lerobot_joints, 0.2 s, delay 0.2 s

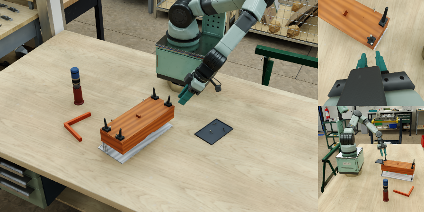R joints -94 62 -63 128 43 31 68, 321 123 156, 27 -47 -84, -88 -47 -2, 28. Camera 1664 733 1239, -70 -38 -61, -47 88 0
{"j1.pos": -94.1, "j2.pos": 62.0, "j3.pos": -62.9, "j4.pos": 128.3, "j5.pos": 43.0, "j6.pos": 31.1, "j7.pos": 68.1, "grip.pos": 30}

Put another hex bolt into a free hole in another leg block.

{"j1.pos": -80.2, "j2.pos": 46.8, "j3.pos": -50.6, "j4.pos": 129.6, "j5.pos": 48.2, "j6.pos": 25.6, "j7.pos": 51.5, "grip.pos": 30}
